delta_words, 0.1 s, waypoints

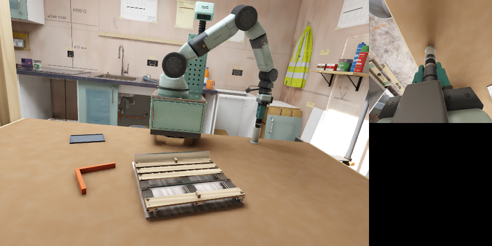R 445 242 1146, 0 100 0, -8 0 -100, 30. Camera 1160, 3 27 96, 99 -11 0

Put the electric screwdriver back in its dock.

R down 2 cw 1 close 30
